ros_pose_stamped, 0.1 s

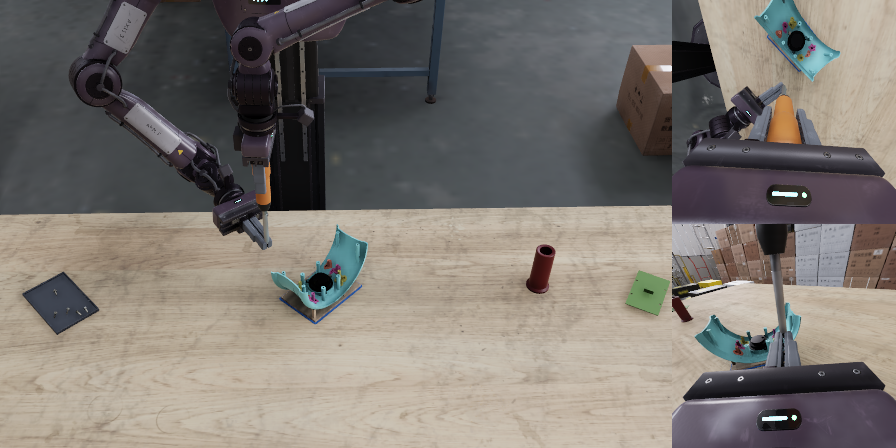R 406 -45 107, 81 57 -14, 57 -82 0, 2. L 415 -39 274, 0 -1 -100, 100 -7 0, 35. Base. Camera 1567 87 1176, -75 1 -66, 1 100 0
right_pose: {position: {x: 0.4065, y: -0.0446, z: 0.1070}, orientation: {x: -0.722, y: -0.225, z: -0.624, w: 0.197}}
right_gripper: {position: 0.0017}
left_pose: {position: {x: 0.4150, y: -0.0385, z: 0.2741}, orientation: {x: 0.733, y: 0.681, z: -0.002, w: 0.002}}
left_gripper: {position: 0.0346}
base: {forward: 0.0000, left: 0.0000, turn_left: 0.000}

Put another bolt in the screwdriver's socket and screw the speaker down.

right_pose: {position: {x: 0.4064, y: -0.0445, z: 0.1063}, orientation: {x: -0.722, y: -0.226, z: -0.624, w: 0.197}}
right_gripper: {position: 0.0168}
left_pose: {position: {x: 0.4150, y: -0.0386, z: 0.2748}, orientation: {x: 0.733, y: 0.680, z: -0.002, w: 0.003}}
left_gripper: {position: 0.0000}
